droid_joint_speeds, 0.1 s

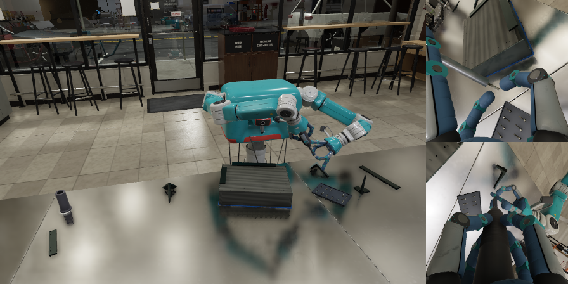R joints 100 27 -62 60 125 -85 -25, 492 47 276, -28 55 -78, 22 83 51, 24, tips 0 -18 122, 15 0 123, 0 20 122, -23 0 122. L joints 46 55 -32 106 -69 63 -135, 457 129 152, 0 -86 -52, -100 -2 4, 14, tips 0 14 111, 93 0 111, 0 -14 111, -95 0 110. Torso joints 342. Base. Camera 1478 -489 793, -88 13 -45, 16 99 -3

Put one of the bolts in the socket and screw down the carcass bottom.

[0.03, 0.03, 0.03, -0.04, 0.02, -0.07, -0.02, 0.93, 0.000, 0.000, 0.000, 0.000, 0.000, 0.000, 0.000, 0.000, 0.000, 0.000, 0.000, 0.000, -0.07, 0.03, 0.02, 0.02, 0.01, -0.01, -0.05, 0.89, 0.000, 0.000, 0.000, -0.011, 0.000, 0.011, 0.000, 0.000, 0.000, 0.000, 0.000, 0.000, 0.000, 0.000, 0.000, 0.00]
